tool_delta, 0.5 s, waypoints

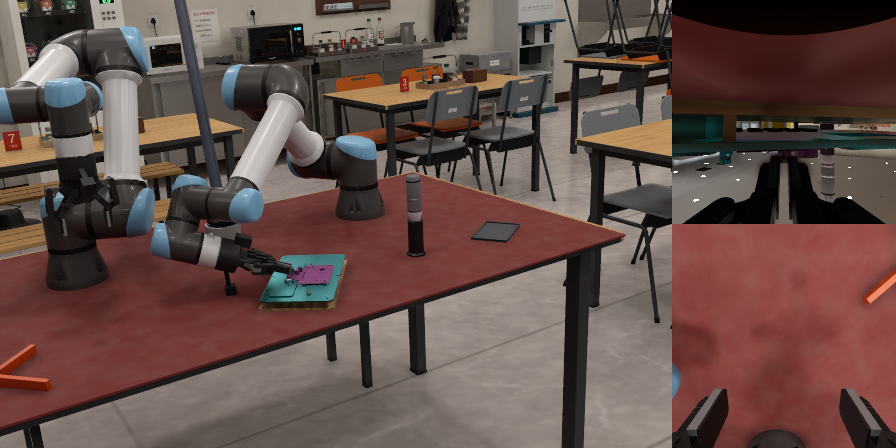R -547 441 1509, -1 100 0, -86 -1 -51, 81. L -167 616 1657, 93 34 14, -15 1 99, 6. Camera 1427, -2 30 95, 100 6 0

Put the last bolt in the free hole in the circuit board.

R500500500 L503500501500500500494
